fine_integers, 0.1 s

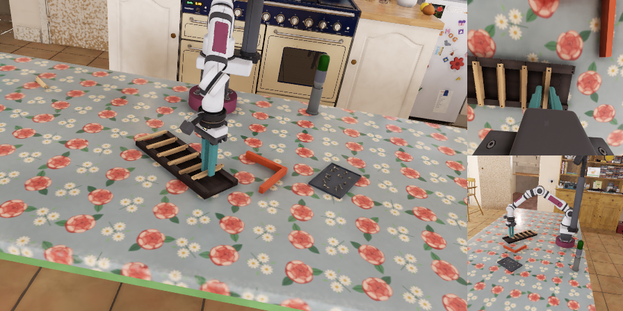R 473 71 36, -3 3 -100, 63 78 0, 14. Camera 1395 191 644, -86 -6 -51, -13 98 12
47272,7083,3572,-10373,-29219,-206,1405

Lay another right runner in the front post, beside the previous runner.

47278,7150,3372,-10361,-29183,-236,959
